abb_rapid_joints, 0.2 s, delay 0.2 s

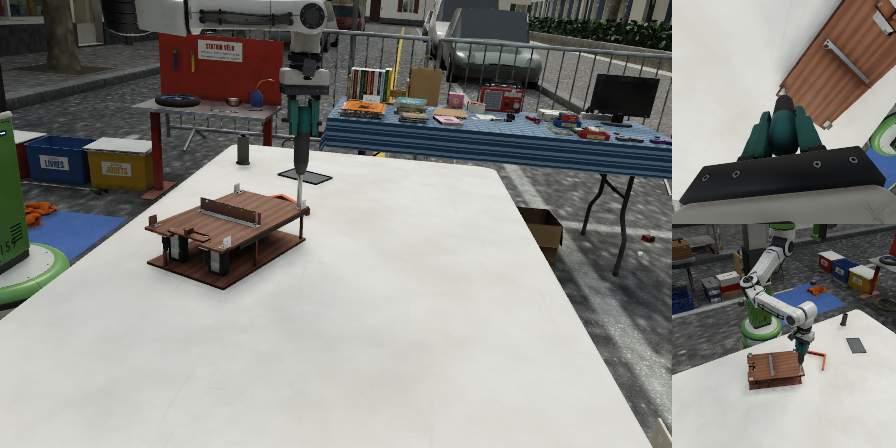R joints 60 74 -84 78 -110 92 80, 851 -179 1022, 2 -3 -100, -89 -45 0, 32. Torso joints 548. Base. Camera 1051 -1332 1266, -9 93 -36, 99 13 7
MoveAbsJ [60.5,73.5,-84.2,78.2,-109.6,91.5,79.7], vmax, fine, tool0;
g_MoveTo 32.4;
Set_torso [548.2];
Set_base [0.0,0.0,0.0];

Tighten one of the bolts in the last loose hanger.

MoveAbsJ [60.3,73.1,-84.5,77.8,-109.9,91.0,79.5], vmax, fine, tool0;
g_MoveTo 0.0;
